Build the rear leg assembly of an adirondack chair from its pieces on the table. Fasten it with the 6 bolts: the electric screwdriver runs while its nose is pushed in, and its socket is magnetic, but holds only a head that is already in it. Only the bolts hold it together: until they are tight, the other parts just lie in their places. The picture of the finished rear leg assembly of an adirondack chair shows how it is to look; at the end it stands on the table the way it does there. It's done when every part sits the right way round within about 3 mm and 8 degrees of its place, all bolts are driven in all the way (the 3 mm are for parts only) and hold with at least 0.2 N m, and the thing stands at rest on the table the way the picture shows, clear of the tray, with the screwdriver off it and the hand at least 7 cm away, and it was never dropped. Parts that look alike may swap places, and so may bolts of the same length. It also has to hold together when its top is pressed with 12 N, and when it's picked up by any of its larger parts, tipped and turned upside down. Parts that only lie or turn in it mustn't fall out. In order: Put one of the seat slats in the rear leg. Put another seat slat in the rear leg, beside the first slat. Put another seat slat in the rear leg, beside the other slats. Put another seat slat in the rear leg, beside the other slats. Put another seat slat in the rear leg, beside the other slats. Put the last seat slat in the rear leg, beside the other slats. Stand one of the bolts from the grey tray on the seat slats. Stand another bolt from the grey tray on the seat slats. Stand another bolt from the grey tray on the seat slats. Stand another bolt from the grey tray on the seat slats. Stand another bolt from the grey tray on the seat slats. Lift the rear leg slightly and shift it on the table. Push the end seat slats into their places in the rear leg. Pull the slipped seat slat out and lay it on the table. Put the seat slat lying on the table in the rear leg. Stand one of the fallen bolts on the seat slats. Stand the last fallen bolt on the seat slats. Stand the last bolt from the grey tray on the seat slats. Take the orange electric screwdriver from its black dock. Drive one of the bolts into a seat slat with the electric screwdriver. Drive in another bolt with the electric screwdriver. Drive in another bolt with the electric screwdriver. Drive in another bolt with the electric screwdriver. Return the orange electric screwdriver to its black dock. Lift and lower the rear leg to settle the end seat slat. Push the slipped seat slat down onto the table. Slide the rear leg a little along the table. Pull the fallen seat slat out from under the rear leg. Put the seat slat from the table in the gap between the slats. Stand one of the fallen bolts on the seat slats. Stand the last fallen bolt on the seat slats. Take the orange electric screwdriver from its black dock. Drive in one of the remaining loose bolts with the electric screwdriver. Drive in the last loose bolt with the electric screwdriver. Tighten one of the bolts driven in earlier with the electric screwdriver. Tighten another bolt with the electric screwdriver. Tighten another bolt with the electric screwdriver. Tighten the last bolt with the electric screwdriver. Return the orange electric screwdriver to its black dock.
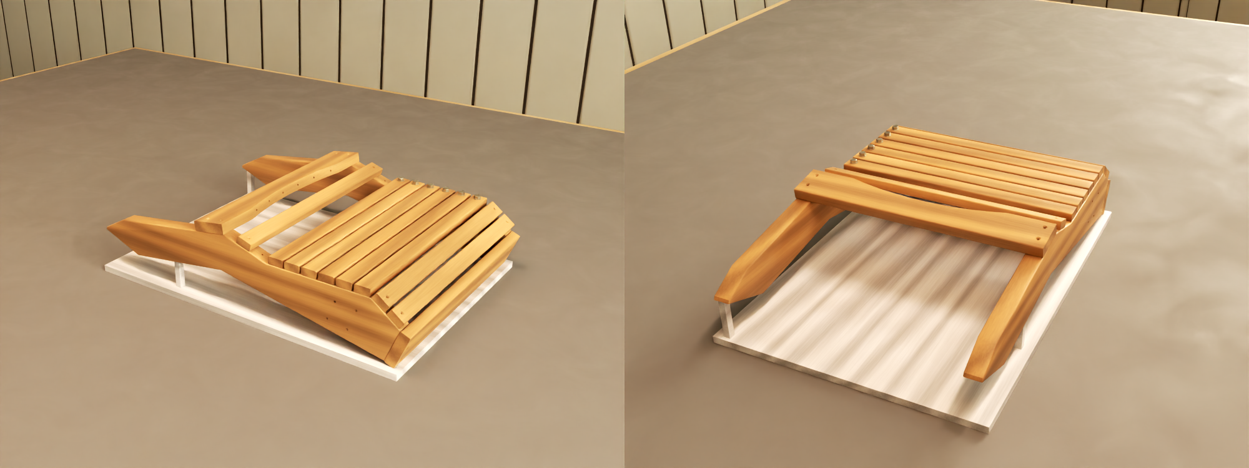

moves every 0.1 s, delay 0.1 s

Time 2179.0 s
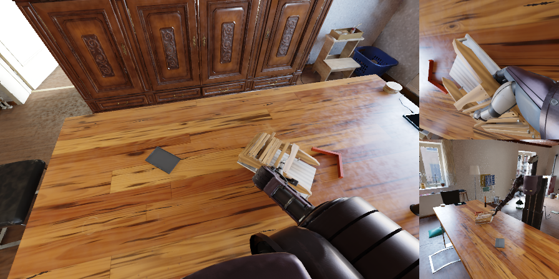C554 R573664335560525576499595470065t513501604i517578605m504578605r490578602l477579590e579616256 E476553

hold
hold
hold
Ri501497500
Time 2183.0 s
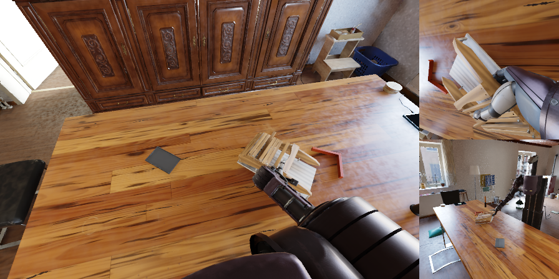C554 R573664335560525576499595470065t513501604i518578605m504578605r490578602l477579590e579616256 E476553

R497500496
R496500496i500497501
R496500495
R496500495
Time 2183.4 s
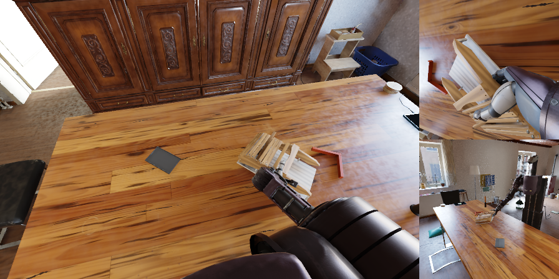C554 R572664334560524576499596470065t513501604i518578605m504578605r490578602l477579590e578616255 E476553

R496500495
R496500496
R496499497e496503496
R496499497i500495500
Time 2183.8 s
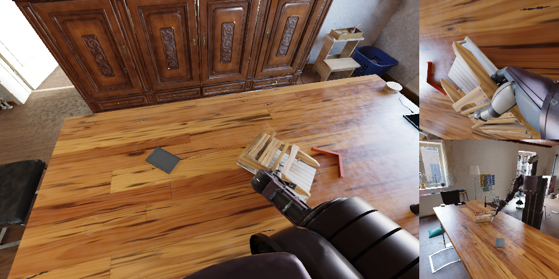C554 R571665333560525576499595470065t513501604i518579605m504578605r490578602l477579590e578616254 E476553

R496499496e492505493
R496500496
R497500497i500495501e491505492
R498500498
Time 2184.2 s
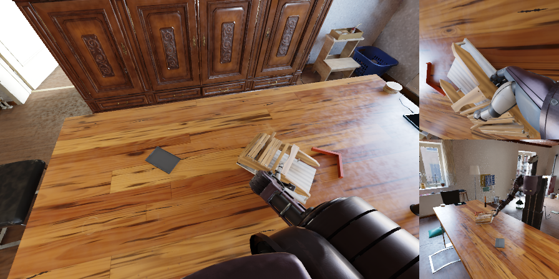C554 R570665331560525576499595470065t513501604i517578605m504578605r490578602l477579590e576618252 E476553

Re493504494
Ri501494500
hold
Ri501495500
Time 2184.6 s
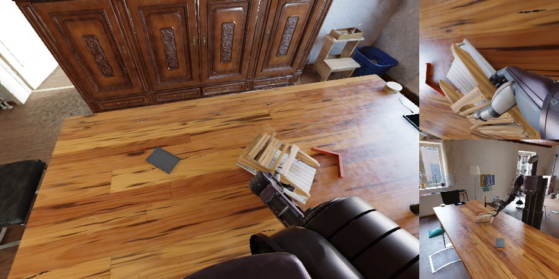C554 R570665331560525576498595470065t513501604i517578606m504578605r490578602l477579590e573620250 E476553

hold
hold
hold
Ri500497500
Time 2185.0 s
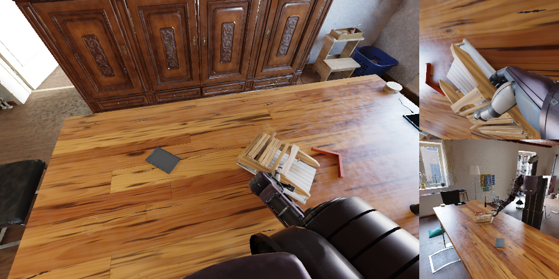C554 R570665331560525576498595470064t513501604i518577605m504578605r490578602l477579590e573620250 E476553

Ri500497501
hold
hold
hold
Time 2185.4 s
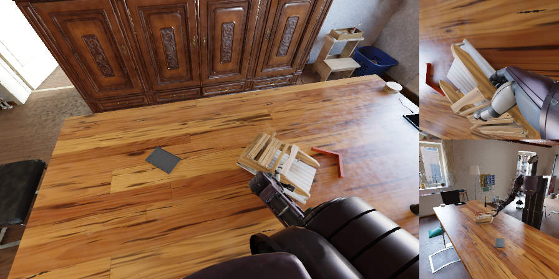C554 R570665331560525576499595470065t513501604i518578606m504578605r490578602l477579590e573620250 E476553

Ri499495500
hold
hold
hold
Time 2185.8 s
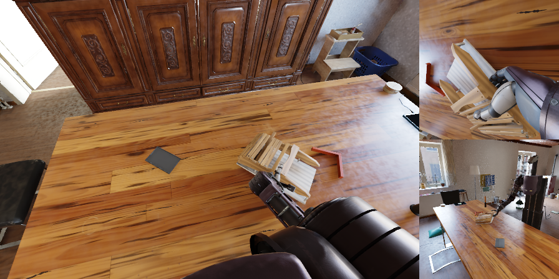C554 R570665331560525576499595470065t513501604i517578605m504578605r490578602l477579590e573620250 E476553

hold
Ri501496500
hold
hold
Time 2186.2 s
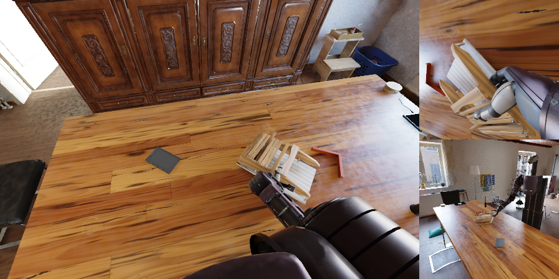C554 R570665331560525576499595470065t513501604i517578605m504578605r490578602l477579590e573620250 E476553

hold
hold
hold
Ri501496501
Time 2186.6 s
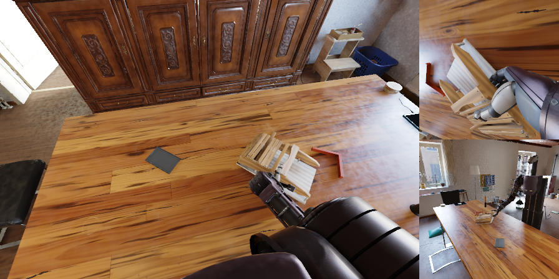C554 R570665331560525576499595470065t513501604i517578605m504578605r490578602l477579590e573620250 E476553

hold
hold
hold
hold
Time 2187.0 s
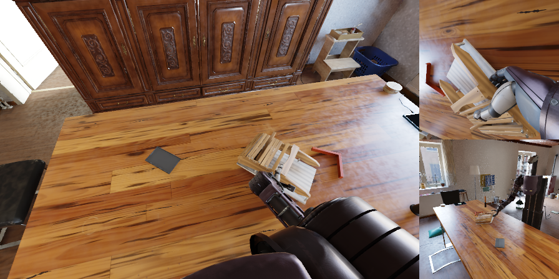C554 R570665331560525576499595470065t513501604i518578605m504578605r490578602l477579590e573620250 E476553

hold
hold
Ri500495500
R500500500e496502498
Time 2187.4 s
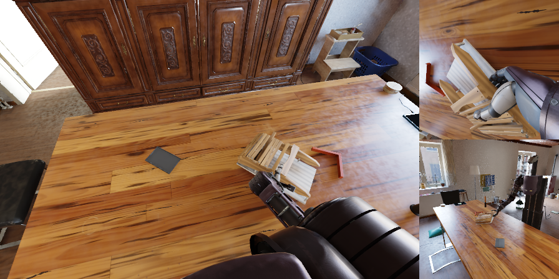C554 R570665331560525576499595470065t513501604i518578605m504578605r490578602l477579590e573620250 E476553

R500502501
R501505502e491504498
R501507503i500496501
R500509502
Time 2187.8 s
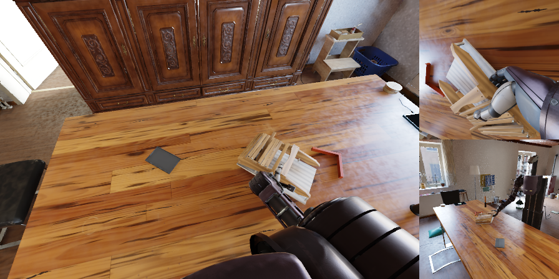C554 R570666331560525576499595470065t513501604i518578605m504578605r490578602l477579590e571620249 E476553

R499509500
R499510499
R499509499i500497500
R498509499
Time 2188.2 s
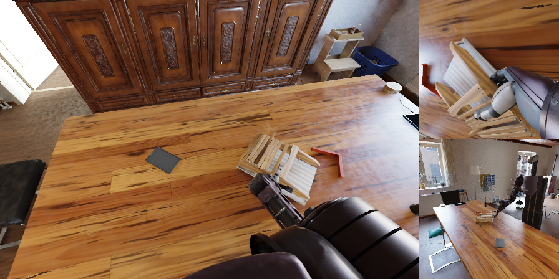C554 R571670332560525576499595470065t513501604i518578606m504578605r490578602l477579590e570621249 E476553

R498508499
R498508499
R498507499
R498507499
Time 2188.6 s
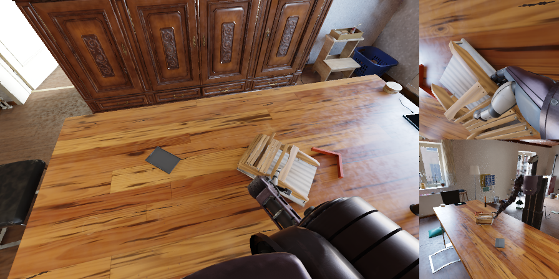C554 R570674331560525576499595470065t513501604i518578605m504579605r490579602l477578590e569622249 E476553

R498507499
R498507499
R498506499
R498504499
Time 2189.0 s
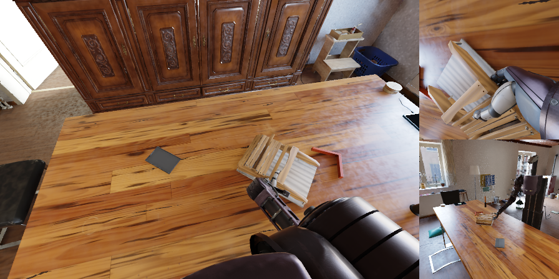C554 R570677331560525576499595470065t513501604i518579605m504579605r490579602l477578591e567622250 E476553

R499504499i500499500
R498504499i500501500
R498504499
hold
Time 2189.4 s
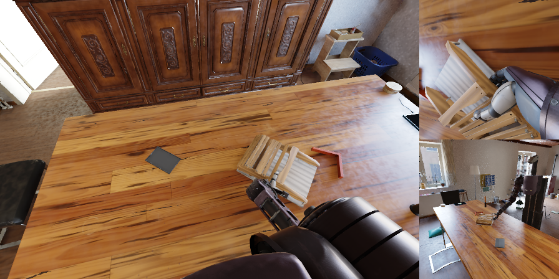C554 R570679331560525576499595470064t513501604i518576605m504578605r490578602l477578591e567623250 E476553

R500501499
hold
hold
R499500500
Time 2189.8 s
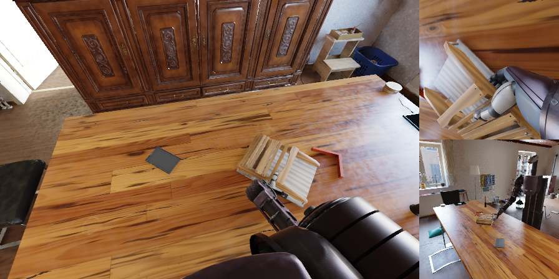C554 R570679331560525576499595470064t513501604i518577605m504578605r490578602l477578591e567623250 E476553

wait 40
R499500499
R498500498e496502497
R496500496
R494499493
R492500491
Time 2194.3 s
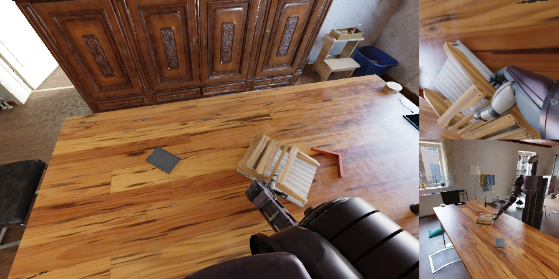C554 R569680330560525576499595470064t513501604i518577605m504578605r490578602l477578591e565623249 E476553

R491500490
R491499489
R490497488
R489494487
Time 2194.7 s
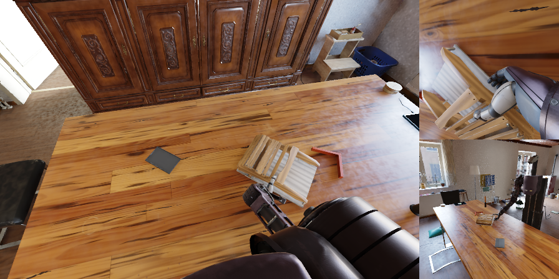C554 R566679326560525576499595470064t513501604i518577605m504578605r490578602l477578591e565623246 E476553

R489491487
R490485487e497499485
R492480489e493500482
R494476490
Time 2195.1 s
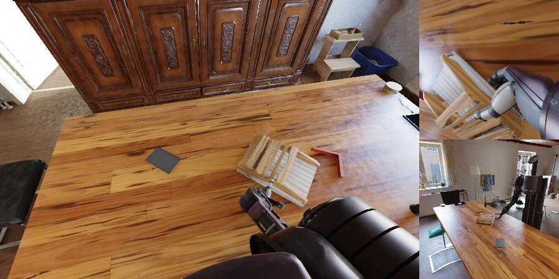C554 R563676321560525576499595470064t513501604i518577605m504578605r490578602l477578591e564623241 E476553

R495474492e497499487
R496477494
R497484497
R497492499
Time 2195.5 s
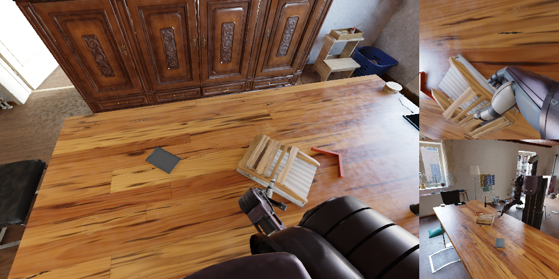C554 R561666318560525576498595470064t513501604i518577605m504578605r490578602l477578591e563623236 E476553

R498497500
hold
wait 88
R499498500
R499493500e497500498
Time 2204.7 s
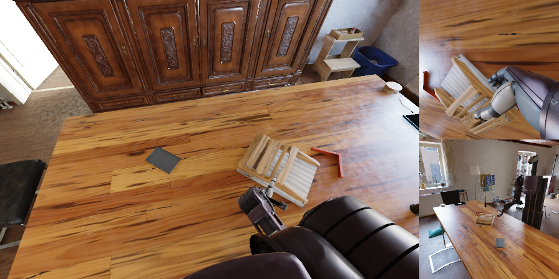C554 R560664317560525576499595470064t513501604i518577605m504578605r490578602l477578591e563623235 E476553

R499489500
hold
hold
R500499500
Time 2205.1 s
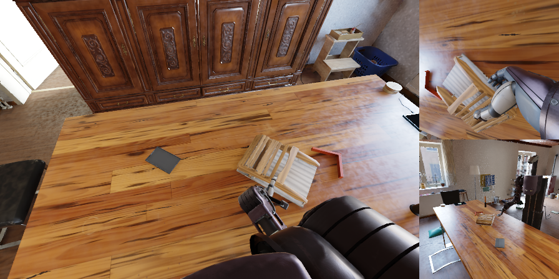C554 R560662317560525576499595470064t513501604i518577605m504578605r490578602l477578591e562623234 E476553

hold
hold
B500499500
B498494502
B495486504
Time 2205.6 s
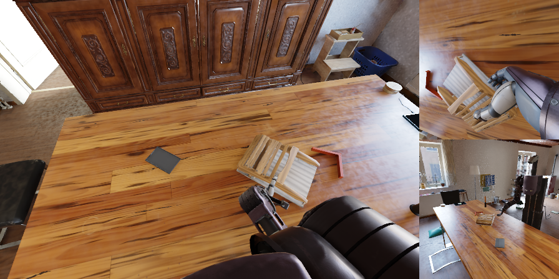C554 R561661317560525576499595470064t513501604i518577605m504578605r490578602l477578591e562622234 E476553

B492477506
B490469507
B488462509
B486456511
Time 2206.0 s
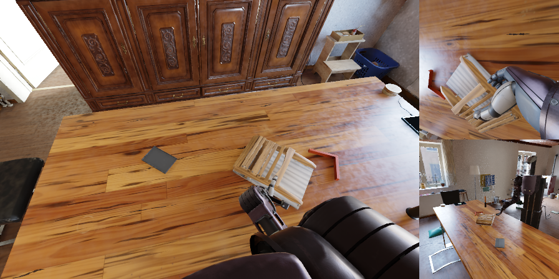C554 R561661317560524576499595470064t513501604i518577605m504578605r490578602l477578591e563622235 E476553

B484449513
B482444515
B481440516
B480438516
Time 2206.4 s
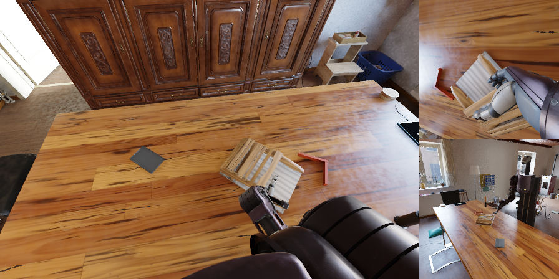C554 R561661317560524576499595470064t513501604i518577605m504578605r490578602l477578591e563622234 E476553

B480436516
B479434517
B479435517
B480436516
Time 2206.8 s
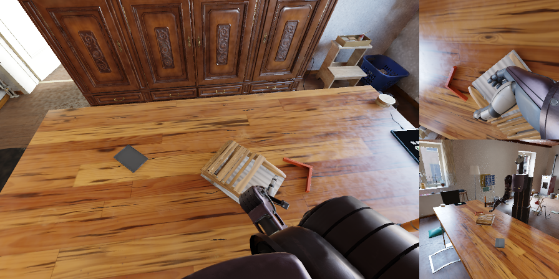C554 R561661317560525576499595470064t513501604i518577605m504578605r490578602l477578591e563622235 E476553

B481438515
B482441515
B482445514
B484451513
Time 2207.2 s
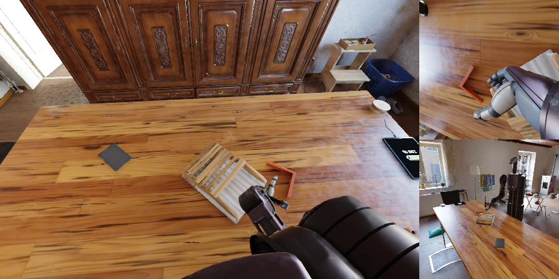C554 R560662317560525576499595470064t513501604i518577605m504578605r490578602l477578591e562622234 E476553

B486457511
B488463509
B490470507
B493479506
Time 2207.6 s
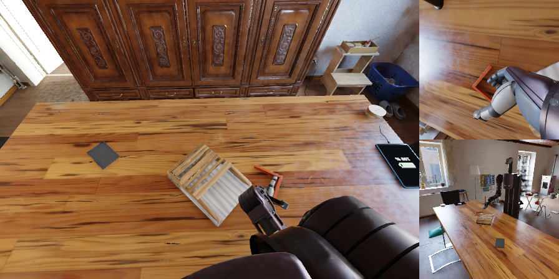C554 R560661317560525576499595470064t513501604i518577605m504578605r490578602l477578591e562623234 E476553

B496487504
hold
hold
hold
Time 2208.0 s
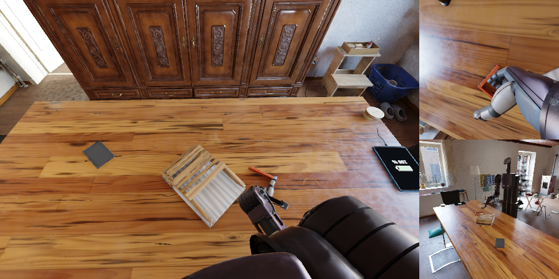C554 R560662317560525576499595470064t513501604i518577605m504578605r490578602l477578591e561623234 E476553

hold
hold
hold
hold
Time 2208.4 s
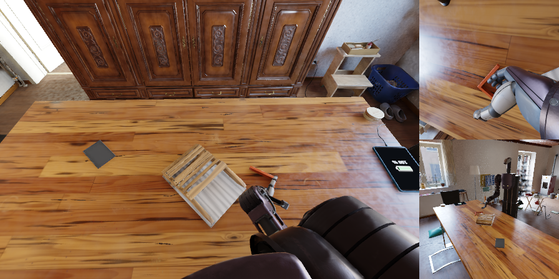C554 R560661317560525576499595470064t513501604i518577605m504578605r490578602l477578591e562622234 E476553

hold
hold
hold
hold
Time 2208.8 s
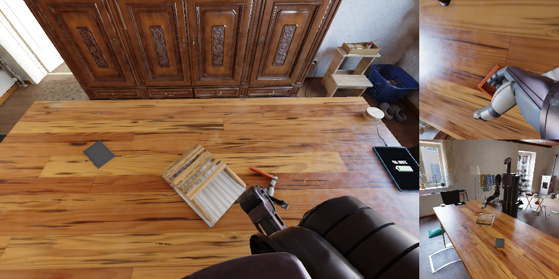C554 R560662317560525576499595470064t513501604i518577605m504578605r490578602l477578591e562622234 E476553

hold
R499499500e494505496
Re487511493
Re481517490
Re478520490
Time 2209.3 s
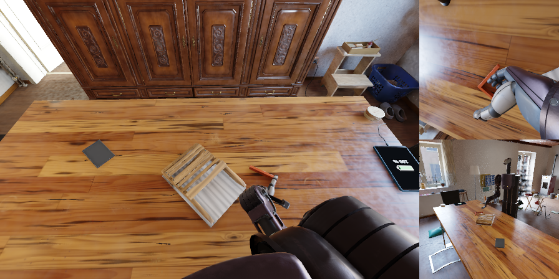C554 R560659317560525576499595470064t513501604i518577605m504578605r490578602l477578591e560622233 E476553

Re478520491
R499500500e482516494
hold
hold
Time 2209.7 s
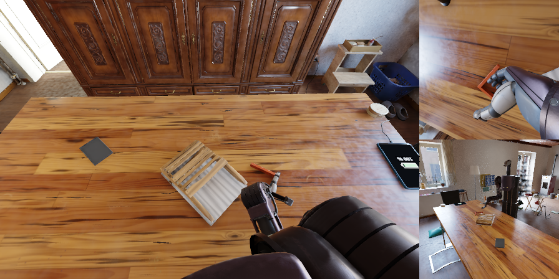C554 R561654317560525576498595470064t513501604i518577605m504578605r490578602l477578591e552624230 E476553

hold
hold
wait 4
R499498500e495502499
R499497500
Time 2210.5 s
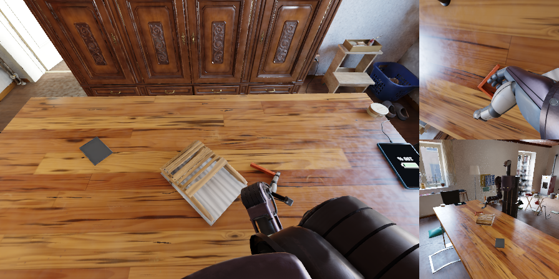C554 R561654317560525576499595470064t513501604i518577605m504578605r490578602l477578591e551624229 E476553

hold
hold
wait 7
Rt500499500i500502500m500497500
Rt500496500i498505500m500485495r500491500l500497501
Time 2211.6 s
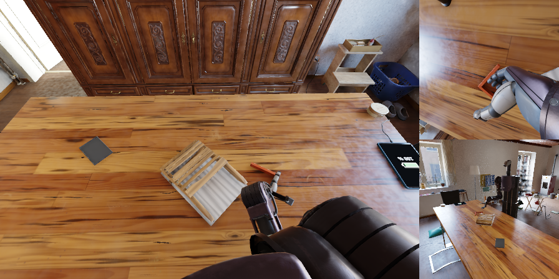C554 R561653317560525576499595470064t513501604i518577605m504578605r490578602l477578591e550624229 E476553

Rt500492500i496509499m501466480r500469488l502477501
Rt500490499i495509498m501464465r501457468l506457486
Rm501475464r502468459l505459465
Rt500496499i498504499m500492478r502486465l505479460
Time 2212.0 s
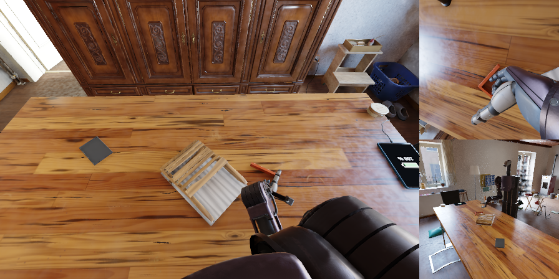C554 R561653317560525576499595470060t513492604i514587604m504541579r490540582l478543587e550624229 E476553

Rm501498490r501497482l501496474
Rm500499496r500499494l499502491
Rr500500498l500499497
Rr500500499l500500498
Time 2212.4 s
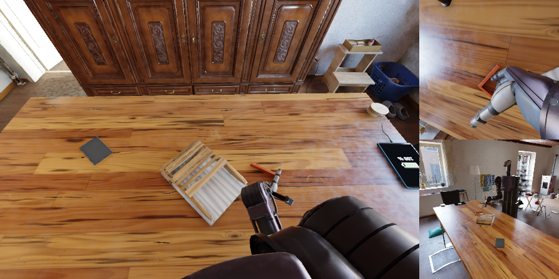C554 R561653317560525576499595470061t513490603i513590604m505537563r492534556l482533553e550624229 E476553

hold
hold
Rl500500499
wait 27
R497500502501500501500
R491501506503501504500
R484502512505502508500e499503510
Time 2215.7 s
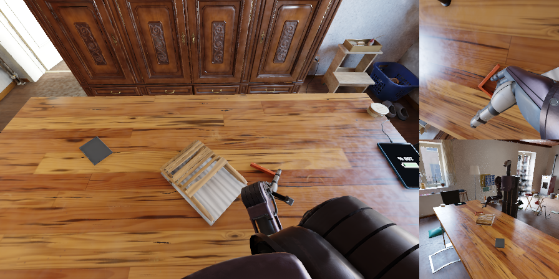C554 R560653318560525576498596471061t513489603i513589604m505536562r492534556l482532550e550624229 E476553

R476503518507503512500e502504517
R469504524509504516500e505505523
R461504528510505521500e504505528
R454504530511507525500e504505533
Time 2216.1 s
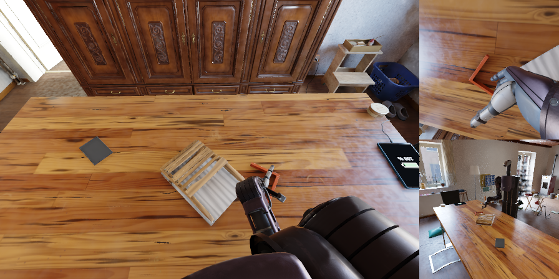C554 R553654324559526576483596480061t513489603i513589604m505536562r492534556l482532550e550626235 E476553

R448502532510508528500e504503537
R444501532508509531500e505502542
R441499531506510534500e506499546
R441499528503512535500e507497549
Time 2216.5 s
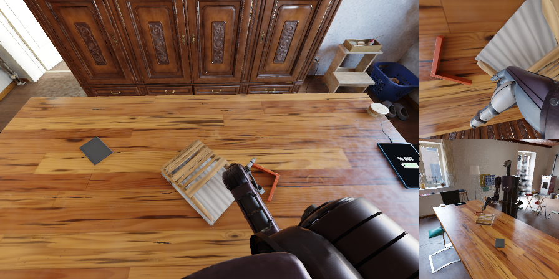C554 R534655336556537574449586496061t513489603i513589604m505536562r492534556l482532550e551628249 E476553

R443497525500514535500e507493551
R447497522496516534500e507489552
R452496519492518533500e508484553
R459496517489521531500e509481552
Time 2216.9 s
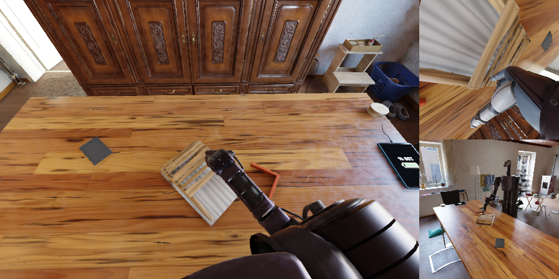C554 R512655345547560565417554510061t513489603i513589604m505536562r492534556l482532550e553625268 E476553

R468496515486523529500e510477550
R477495514484526526500e511474547
R485494514483529524500e512471545
R492493516483531521500e512470541
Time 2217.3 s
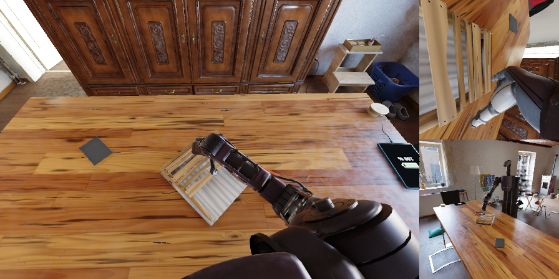C554 R499655350535585540408524531061t513489603i513589604m505536562r492534556l482532550e556617287 E476553

R499493517483532519500e512469536
R505491518484533517500e512468531
R510490518485534515500e512469526
R513488519486533513500e512471522
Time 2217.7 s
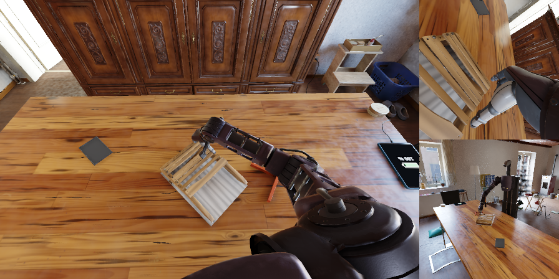C554 R497653355521597507424512564061t513489603i513589604m505536562r492534556l482532550e560605301 E476553

R514488519488532512500e511473518
R514488517490529510500e510476514
R513489515492525509500e509480511
R512490513494521507500e508483508
